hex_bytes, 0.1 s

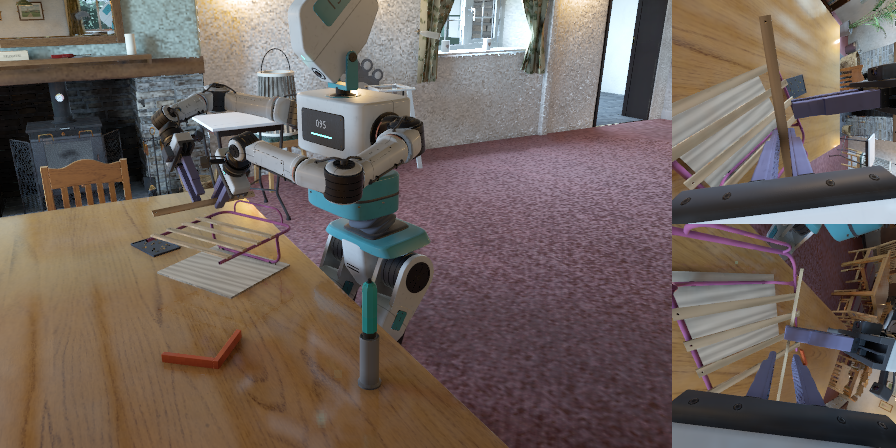R -392 481 1553, 42 71 -56, 45 -70 -56, 29. L -338 501 1559, -42 71 56, -41 -70 58, 16. Base. Camera 1477, -1 35 94, 100 2 0

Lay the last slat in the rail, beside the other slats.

7F277875A87C8166EBC507BF7F181887E7EF8D5FFF800800800
